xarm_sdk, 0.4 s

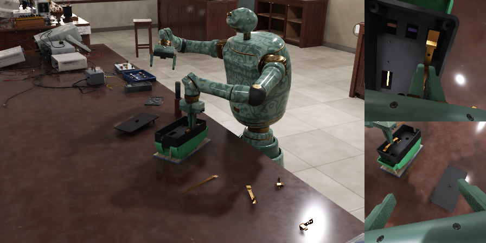R 524 -186 307, 38 66 -64, 91 -37 16, 110. L 549 233 120, -2 -1 -100, -52 86 0, 7. Base. Camera 1318 1799 843, -39 -84 -37, -91 42 -1
right.set_servo_cartesian([524.0, -186.3, 307.5, 166.1, -48.4, 78.2])
right.set_gripper_position(850)
left.set_servo_cartesian([549.3, 232.9, 120.5, 179.9, -1.6, -148.8])
left.set_gripper_position(52)
base.move(0.0, 0.0, 0.0)

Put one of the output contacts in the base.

right.set_servo_cartesian([524.0, -186.4, 307.4, 166.1, -48.5, 78.2])
left.set_servo_cartesian([549.8, 233.1, 103.0, 179.4, -4.6, -148.8])
left.set_gripper_position(0)
base.move(0.1, 0.0, 0.0)
